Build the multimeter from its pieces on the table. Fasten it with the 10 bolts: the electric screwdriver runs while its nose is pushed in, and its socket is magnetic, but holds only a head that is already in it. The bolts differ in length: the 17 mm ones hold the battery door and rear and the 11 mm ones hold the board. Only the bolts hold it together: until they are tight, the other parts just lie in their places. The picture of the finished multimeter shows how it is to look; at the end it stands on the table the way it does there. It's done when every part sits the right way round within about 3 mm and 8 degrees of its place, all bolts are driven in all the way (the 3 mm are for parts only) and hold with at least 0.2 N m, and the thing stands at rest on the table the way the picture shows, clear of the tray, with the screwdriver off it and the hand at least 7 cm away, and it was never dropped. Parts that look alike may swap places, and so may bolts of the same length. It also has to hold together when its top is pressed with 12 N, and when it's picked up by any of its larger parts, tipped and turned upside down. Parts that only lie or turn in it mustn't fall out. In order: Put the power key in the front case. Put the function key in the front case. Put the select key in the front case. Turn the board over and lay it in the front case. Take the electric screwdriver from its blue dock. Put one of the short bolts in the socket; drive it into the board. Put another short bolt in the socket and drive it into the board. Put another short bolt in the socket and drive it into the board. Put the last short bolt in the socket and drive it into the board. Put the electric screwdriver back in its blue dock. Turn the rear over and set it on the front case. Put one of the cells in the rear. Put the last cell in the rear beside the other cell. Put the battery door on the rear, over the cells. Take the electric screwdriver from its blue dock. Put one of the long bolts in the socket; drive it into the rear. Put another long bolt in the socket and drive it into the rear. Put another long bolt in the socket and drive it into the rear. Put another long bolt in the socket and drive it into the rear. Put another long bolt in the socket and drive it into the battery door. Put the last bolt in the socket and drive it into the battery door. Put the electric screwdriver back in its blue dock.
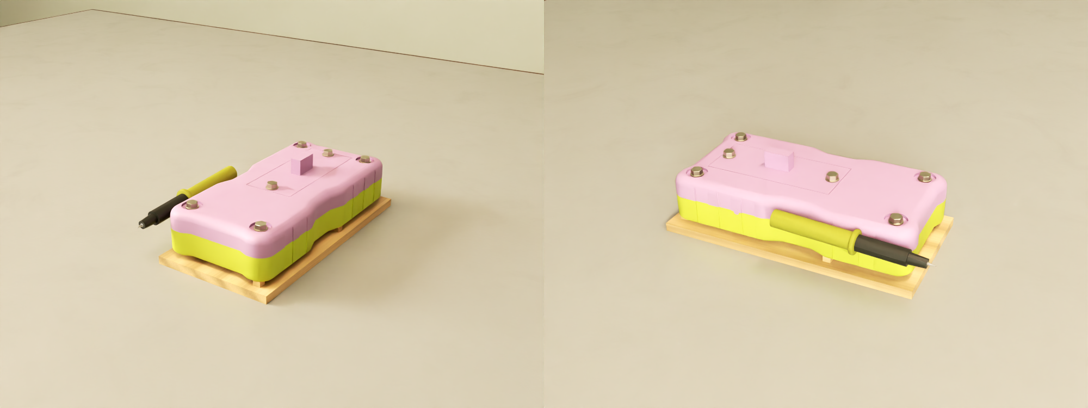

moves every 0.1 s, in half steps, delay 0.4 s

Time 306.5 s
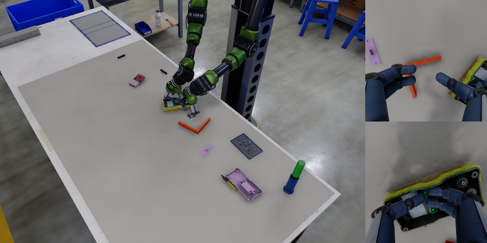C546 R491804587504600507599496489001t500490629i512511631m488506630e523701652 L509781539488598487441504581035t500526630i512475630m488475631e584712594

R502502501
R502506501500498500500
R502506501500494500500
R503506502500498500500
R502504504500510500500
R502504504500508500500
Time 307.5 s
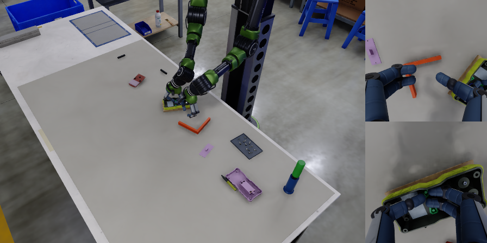C546 R491804587504600507599497487001t500491628i512512631m488506630e523699650 L509781539488598487441504581035t500526630i512475630m488475631e584712594

R502504504501508498500
hold
R503504505500498500500
hold
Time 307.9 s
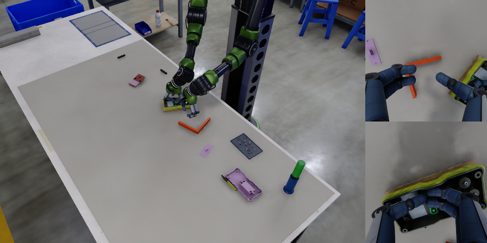C546 R491805586504600507599497489000t500492628i512509630m488506630e523699650 L509781539488598487441504581035t500526630i512475630m488475631e584712594

hold
hold
hold
hold
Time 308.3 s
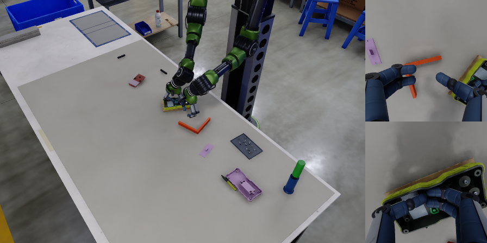C546 R491805586505600507599496488000t500492627i512509630m488505629e522699649 L509781539488598487441504581035t500526630i512475630m488475631e584712594

hold
hold
hold
hold
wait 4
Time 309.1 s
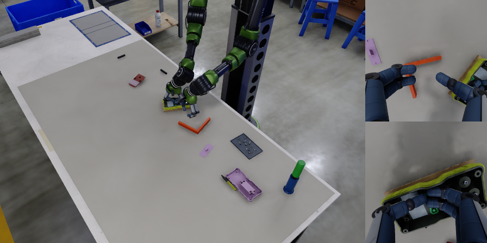C546 R491805586504600507599496489000t500492627i512509630m488505629e522699649 L509781539488598487441504581035t500526630i512475630m488475631e584712594

hold
hold
hold
hold
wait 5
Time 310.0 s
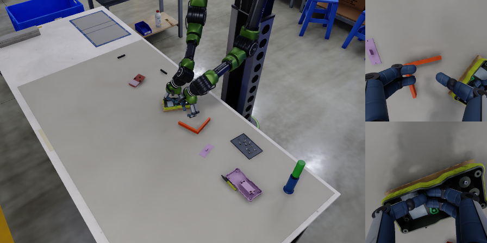C546 R491805586504600507599496489000t500492627i512509630m488505629e522699649 L509781539488598487441504581035t500526630i512475630m488475631e584712594

hold
hold
hold
Ri500498499
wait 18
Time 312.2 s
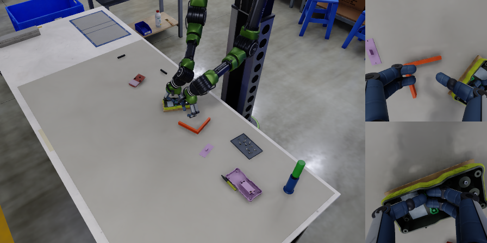C546 R491805586504600507599496489000t500492627i512509630m488505629e523699649 L509781539488598487441504581035t500526630i512475630m488475631e584712594

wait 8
Ri500499500
R503502505t500499500i500501500m500501500
R503500505t500498500i500502500m500502500
R503498505t500496500i500504500m500504500
Ri500504500
Rm500503500
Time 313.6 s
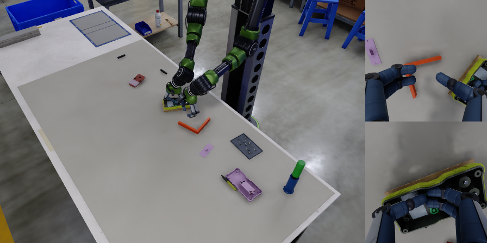C546 R491805586504600507599496489000t500492627i512509630m488505629e523699650 L509781539488598487441504581035t500526630i512475630m488475631e584712594

Rt500498501i500501500
Ri500499500
hold
Rt500498500
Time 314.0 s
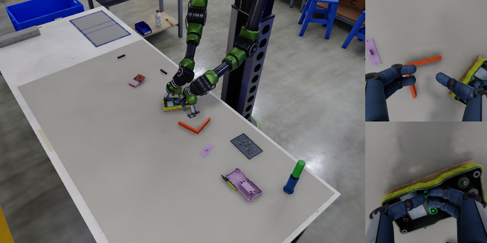C546 R492805586505600507599496489005t500489627i512513629m488509629e523700650 L509781539488598487441503581035t500526630i512475630m488475631e584712594

hold
hold
Rt500499501
hold
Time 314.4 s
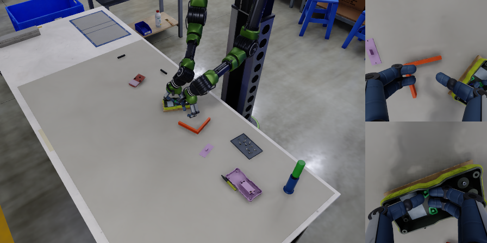C546 R492805587505600507599496489006t500488627i512512629m488510629e523700650 L509781539488598487441504581035t500526630i512475630m488475631e584712594

Rt500500501
hold
hold
hold
Rt500500501
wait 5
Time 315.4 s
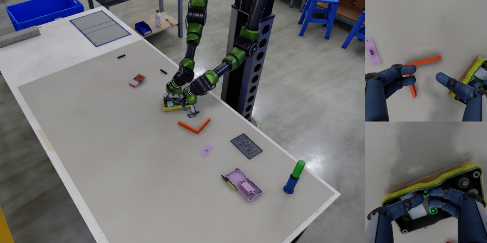C546 R491805587505600507599496489006t500488628i512512629m488510629e523700650 L509781539488598487441504581035t500526630i512475630m488475631e584712594

hold
Rt500501500
hold
hold
hold
hold
Rt500499500
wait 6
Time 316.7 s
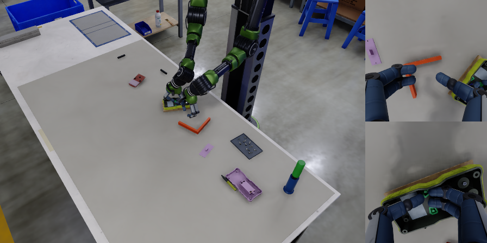C546 R491805587505600507599496489006t500488627i512512629m488510629e523700650 L509781539488598487441504581035t500526630i512475630m488475631e584712594

hold
hold
hold
hold
hold
Rt500499501
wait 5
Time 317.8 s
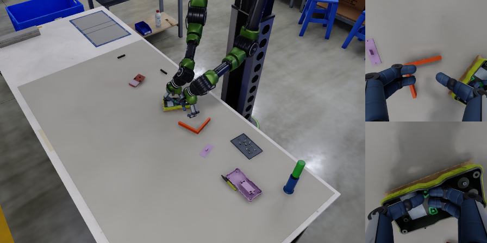C546 R491805587505600507599496489006t500488627i512512629m488510629e523700650 L509781539488598487441504581035t500526630i512475630m488475631e584712594

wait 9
Rt500496501i500502500m500504500
Rt500494502i500503501m500505501
Rt500493503
Rt500494503i500502501m500503501
hold
R499500504t500495503
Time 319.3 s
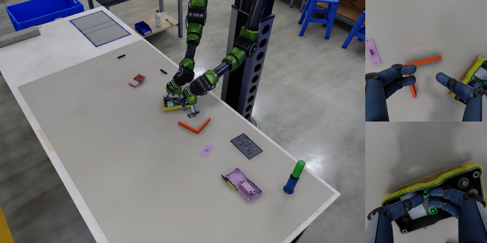C546 R491805587505600507599496489010t500486628i512513630m488513629e523700650 L509781539488598487441504581035t500526630i512475630m488475631e584712594

hold
R499498504t500495503
R499496504t500495503
R500490503t500496503
R500480503t500498502
R502472501t500501500
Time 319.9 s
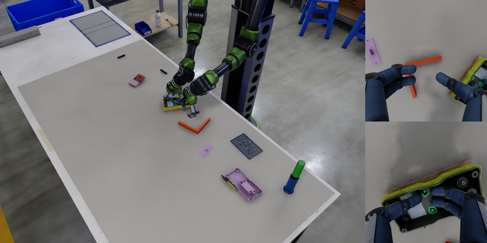C546 R491804587504600507599496489015t500483629i512515630m488515630e523700650 L509781539488598487441503581035t500526630i512475630m488475631e584712594

R500464503t500504498
R500466503
R500468503
R500480503
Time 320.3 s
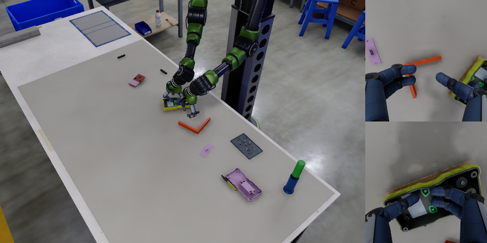C546 R491802587505600507599496489019t500479632i512515630m488515630e524702653 L509781539488598487441503581035t500526630i512475630m488475631e584712594

hold
hold
hold
hold
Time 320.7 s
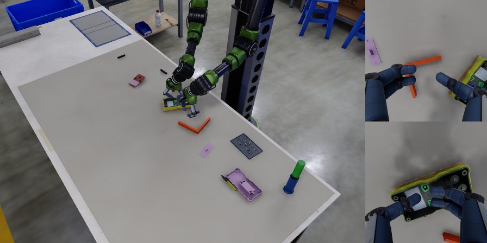C546 R491797587505600507599496489016t500483630i512515630m488515630e524704657 L509781539488598487441503581035t500526630i512475630m488475631e584712594

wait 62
Rt500498502i500503503m500502503
Rt500486512i500515512m500514512
Rt500464518i500536518m500535518
Rt500452513i500547513m500547513
Rt500459504i500542504m500542504
Rt500476498i500525498
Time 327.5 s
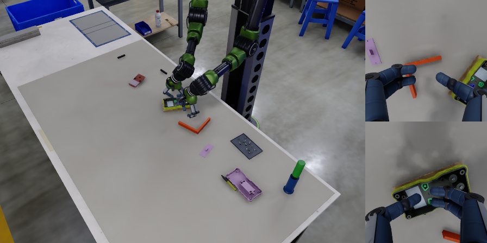C546 R491796587505600507599496489019t500481632i512517633m488517632e524704657 L509781539488598487441504581035t500526630i512475630m488475631e584712594

Rt500476494i500521495m500524495
Rt500471491i500524493m500529493
Rt500467488i500528491m500533490
Rt500463486i500531490m500537488
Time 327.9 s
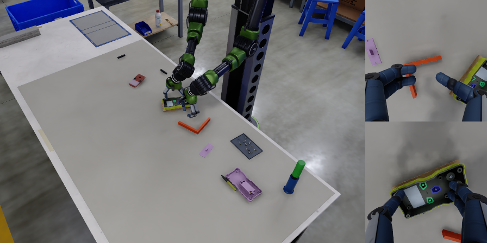C546 R491796587504600507599496489090t500447651i512555651m488552651e524704657 L509781539488598487441504581035t500526630i512475630m488475631e584712594

Rt500459483i500534487m500540484
Rt500454480i500537485m500544481
Rt500451477i500540482m500547477
R503498505t500448474m500551473
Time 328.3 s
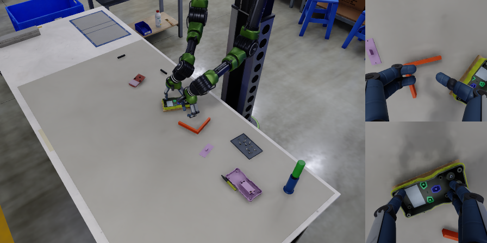C546 R491795587505600507599496489089t500448652i512556652m488552653e524704657 L509781539488598487441504581035t500526630i512475630m488475631e584712594

R503488505i500537482m500554470
R502466504i500539480m500554470
R498444506t500488493i500499500m500509493
R498420503t500518512i500482510m500484509
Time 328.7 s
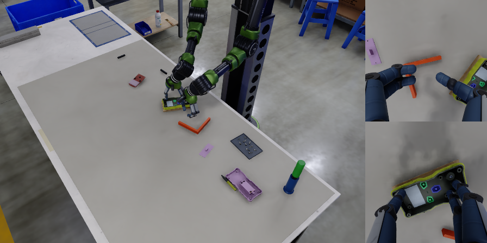C546 R491795587505600507599495489092t500447652i512561651m488552655e524704658 L509781539488598487441504581035t500526630i512475630m488475631e584712594

R501412506t500523514i500480510m500479511
R501422506t500517509i500490504m500487506
R502442504i500496500m500494501
R500466503
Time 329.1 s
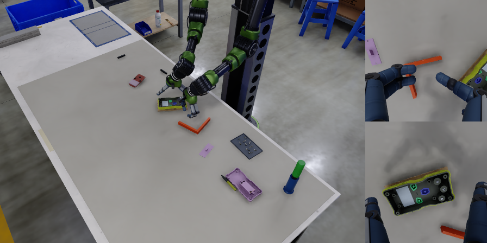C546 R491789587505600507599496489126t500403633i512590639m488593637e525706662 L509781539488598487441503581035t500526630i512475630m488475631e584712594

hold
hold
hold
hold
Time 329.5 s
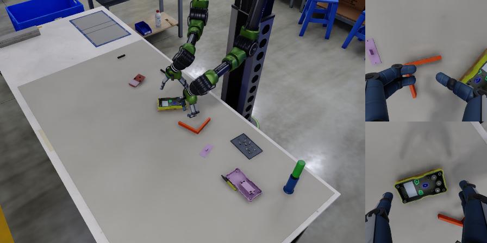C546 R491777587505600507599496489126t500424645i512574647m488574647e526707665 L509781539488598487441504581035t500526630i512475630m488475631e584712594

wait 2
R500506503e500506497 L500506503e498506499
R500520503e500520497 L500520503e498520499
R500534503e500534497 L500534503e498534499
R500536503e500538497 L502536501e498538499
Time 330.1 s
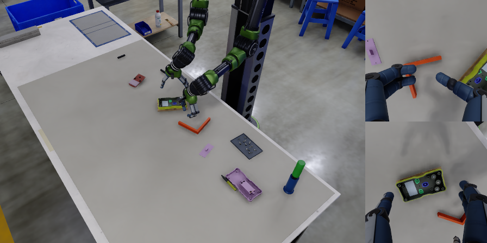C546 R491775587505600507599496489126t500424645i512574647m488574646e526707665 L509781539488598487441504581035t500526630i512475630m488475631e584712594

R499524502 L502524501
hold
L500500503
hold
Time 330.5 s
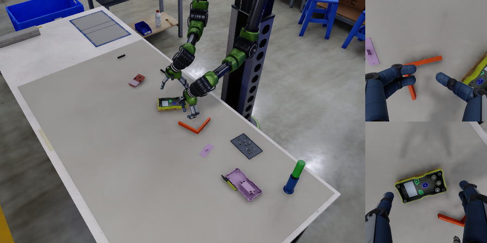C546 R491780587505600507599496489126t500424645i512574647m488574646e526712664 L509785539488598487441504581035t500526630i512475630m488475631e584716594

hold
hold
R502500501
hold
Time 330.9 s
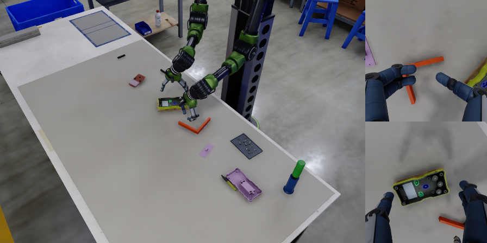C546 R491782587505600507599496489126t500424645i512574647m488574646e526713664 L509788539488598487441504581035t500526630i512475630m488475631e584718594

R499500504t500507500i500494500m500493500
R486498512500502500500t500513500i500488500m500487500
R469498524502506501500t500512500i500489500m500488500
R444502540502514501500t500512500i500489500m500489500
R424504555502520501500t500512500i500489500m500488500
R407506570502524501500t500508500i500494500m500495500
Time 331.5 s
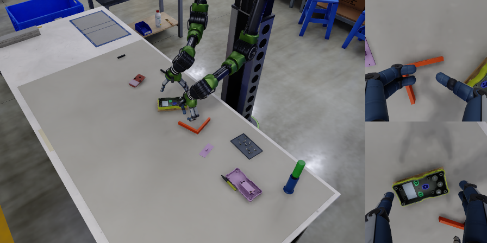C546 R491782587505600507599496489124t500429646i512570647m488570647e526713665 L509788539488598487441504581035t500526630i512475630m488475631e584718594

R399506573502524501500t500510501i500493501m500492501
R396506571502524501500t500523499i500483500m500482500
R395506565502526501500t500532496i500475499m500474499
R398506562502526504500t500496499i500500499m500501499
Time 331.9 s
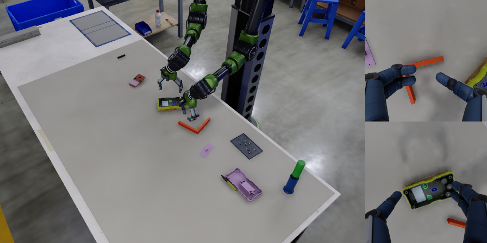C546 R481782594505600508598497480093t500445646i512555647m488554647e523714668 L509788539488598487441503581035t500526630i512475630m488475631e584718594

R398506562502526504500t500483501i500510500m500512500
R398508565502524504500t500480501i500513500
R397508569502524501500
R396508571502526501500
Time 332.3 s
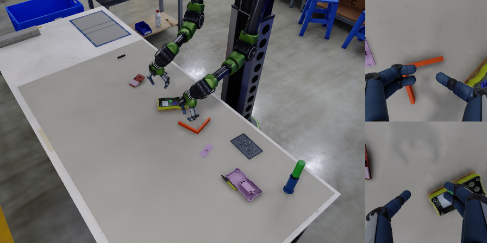C546 R463784606506599508594497466048t500470644i512536647m488535647e517714670 L509788539488598487441504581035t500526630i512475630m488475631e584718594

R399508568502526501500
R407512564503524502500
R418514555502520504500
R441514540
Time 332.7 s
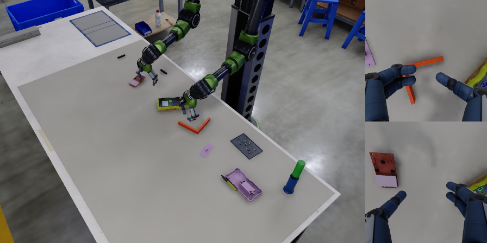C546 R445785617506599508588498452083t500450645i512549647m488549647e509712670 L509788539488598487441504581035t500526630i512475630m488475631e584718594

R466510524500508503500
R487506513 L502498501
hold
hold
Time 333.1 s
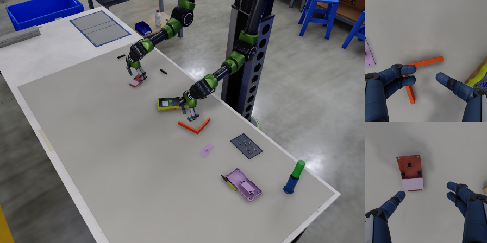C546 R429788628507599508580500440083t500449645i512549647m488550647e500708669 L509788539488598487441504581035t500526630i512475630m488475631e584718594

hold
hold
hold
hold
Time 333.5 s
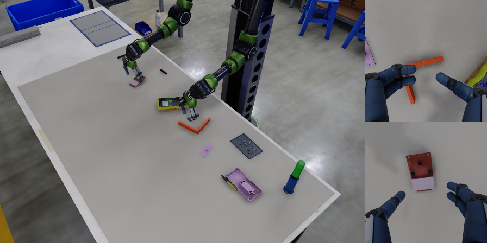C546 R426789630506599508579500438083t500449645i512549647m488550647e498708669 L509788539488598487441504581035t500526630i512475630m488475631e584718594

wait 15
Rt500502500i500499500m500499500
R500506503
R499514507500498500500t500511500i500493500m500493500
R497530510501496498500t500521498i500485499m500485499
R499544514501494498500t500526496i500480498m500480498
R497550513501494498500t500493500i500503500m500503500
R499550512500494500500
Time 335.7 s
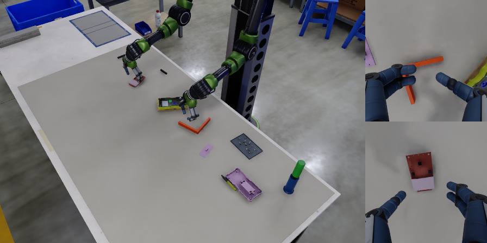C546 R425790630506599508579500438078t500453645i512547647m488548647e498707668 L509788539488598487441504581035t500526630i512475630m488475631e584718594

R498540506t500483502
R502530504i500505500
R502516501
hold
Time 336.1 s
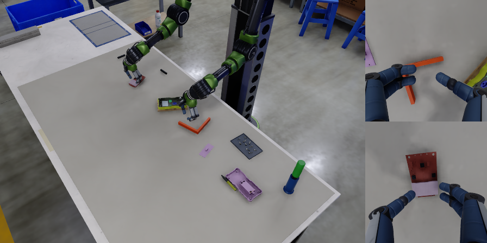C546 R425798632507599509581500441064t500460645i512541647m488541647e495705667 L509788539488598487441504581035t500526630i512475630m488475631e584718594

hold
hold
hold
hold
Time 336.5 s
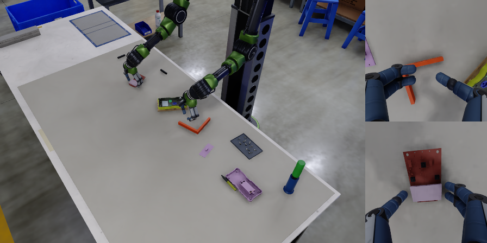C546 R425803633507599509581500442075t500453646i512545647m488546647e493703665 L509788539488598487441504581035t500526630i512475630m488475631e584718594

hold
hold
R503502502
R503504502
R503504502
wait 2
R502498501
hold
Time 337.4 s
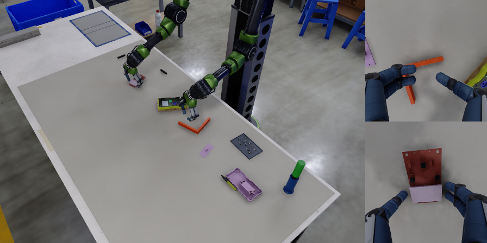C546 R425803633507599509581500442075t500453646i512545647m488546647e492703665 L509788539488598487441504581035t500526630i512475630m488475631e584718594

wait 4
Ri500499500
Rt500509500i500491500m500491500
Rt500512500i500488500m500488500
Rt500512500i500489500m500488500
Rt500502500i500498500m500498500
Rt500504499i500496499m500498499
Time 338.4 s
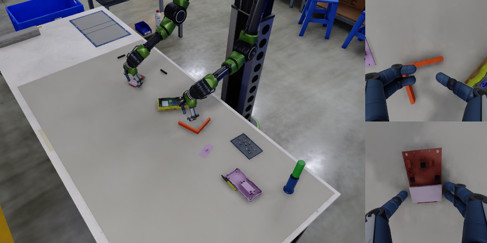C546 R425803633507599509581500442075t500453646i512545647m488546647e492703665 L509788539488598487441504581035t500526630i512475630m488475631e584718594

Rt500508498i500493498m500495499
Rt500509498i500492498m500494499
Rt500510498i500490499m500492499
hold
hold
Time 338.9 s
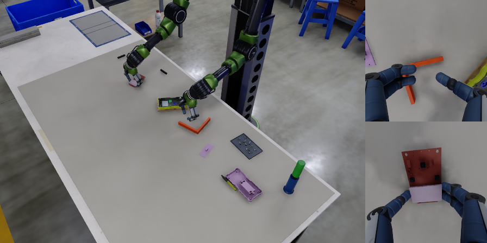C546 R425803633507599509581500442057t500463645i512537647m488538646e492703665 L509788539488598487441504581035t500526630i512475630m488475631e584718594

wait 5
Lt500502502i500499502m500499502
Lt500511510i500490510m500490510
Lt500529516i500472516m500472516
Lt500539513i500460513m500460513
Lt500533507i500464506m500465506
Lt500518501
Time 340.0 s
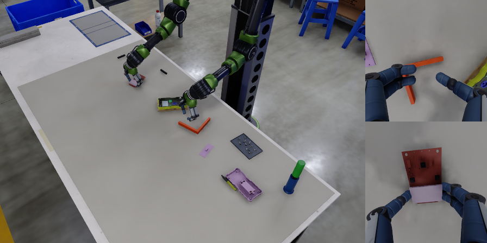C546 R425803633507599509581500442057t500464645i512537647m488537646e492703665 L509788539488598487441504581037t500528631i512474632m488473632e584718594

Lt500510499i500492499m500491499
Lm500497499
Lt500503499
hold
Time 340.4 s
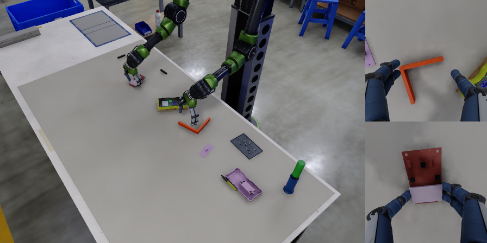C546 R425803633507599509581500442057t500464645i512537647m488537646e492703665 L509788539488598487441504581121t500569647i512430647m488431647e584718594

hold
hold
hold
hold
hold
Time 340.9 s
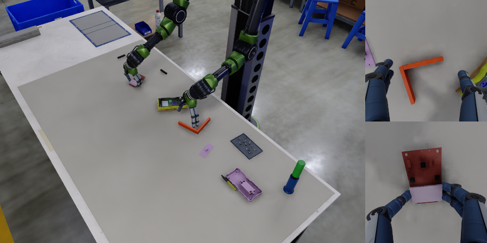C546 R425803633507599509581500442057t500464645i512537647m488537646e492703665 L509788539488598487441504581126t500575646i512426647m488426646e584718594

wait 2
R500494503 L501498506499502502500t500494500i500506500m500506500
R499484502t500509499 L502496517498506509500t500488500i500512500m500513500
R499466502 L502490537494514521500t500489500i500511500m500512500
R502444501498500499500 L501484567488526534500t500489500i500511500m500511500
R510430500495500496500 L501476592484536546500t500489500i500511500m500512500
R525424497485496486500 L500472610482542555500t500489500i500511500m500512500
R541428494474494475500 L500472617483546560500t500490500i500511500m500512500
R560438488462490460500 L499476618482546562500t500489500i500511500m500512500
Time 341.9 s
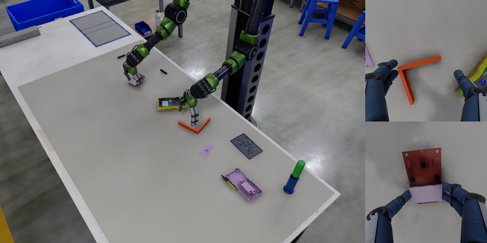C546 R424800632507599509581500442057t500463645i512537647m488537646e495705667 L508787543480597486445501584108t500563646i512438647m488439647e589719600

R572448483453488450500 L499478618482546562500t500489500i500511500m500512500
R582452480446486445500 L497478614482546562500t500489500i500511500m500512500
R584454480445486444500 L496476612482546562500t500489500i500512500m500512500
R584454480445486444500 L494474612481548564500t500488500i500512500m500512500
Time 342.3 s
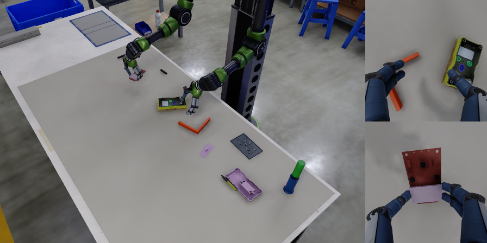C546 R429788632516599500582487444057t500463645i512536647m488537646e502711675 L508782561447584486469496595081t500550646i512452647m488453647e604720615

R584456480445488444500 L492472613481548564500t500488500i500512500m500512500
R584460480443488443500 L491470612482548562500t500487500i500513500m500512500
R586464478443488443500 L492470611482546562500t500487500i500513500m500512500
R588464475443486443500 L495474610482546562500t500495499i500503499m500502499
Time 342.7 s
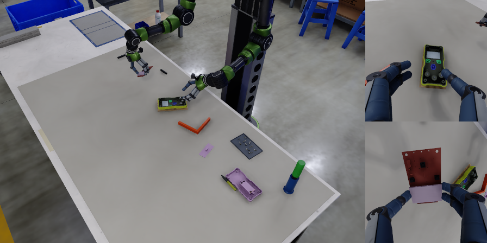C546 R444779627546585473575447461056t500463645i512536647m488537646e504714681 L506778582418558497497501600053t500537646i512465647m488467647e612719623

R588464472445486444500t500510499 L495480608482544559500t500488496i500509497m500509497
R584464474446488445500 L486482596483540550500t500479491i500517494m500517494
R576466478451490449500 L478484580488530539500t500471485i500524490m500524490
R561474484461492459500 L474490553494520523500t500479488i500519492m500519492
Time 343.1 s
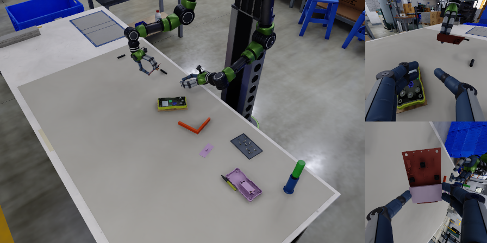C546 R459772623572553455555417490056t500463645i512536647m488537646e505714685 L504772602405525518522515596024t500521646i512480647m488481647e615719622

R541482489472494471500 L477496530497510510500t500513507i500492505m500491505
R524490496 L485498513
L493498505499502502500t500513507
R504498501498500499500m500493500
